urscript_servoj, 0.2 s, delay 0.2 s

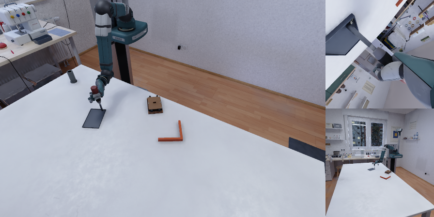R joints 71 64 99 -75 -87, 254 -668 136, -31 -95 -2, 95 -31 6, 0, tips 35 65 102, 20 40 64, 6 40 64. Torso joints 641. Base. Camera 942 -1101 780, -31 63 -71, 89 46 2
servoj([1.2408, 1.1217, 1.7248, -1.3012, -1.5127])
rq_move(255)
set_thumb([0.035, 0.065, 0.102])
set_index([0.020, 0.040, 0.064])
set_middle([0.006, 0.040, 0.064])
set_torso([0.641])
set_base([0.000, 0.000, 0.0000])

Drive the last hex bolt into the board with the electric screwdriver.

servoj([1.2645, 1.0627, 1.7127, -1.1246, -1.4121])
set_thumb([0.034, 0.066, 0.102])
set_index([0.021, 0.049, 0.058])
set_middle([0.006, 0.046, 0.059])
set_base([0.000, 0.000, -0.0001])
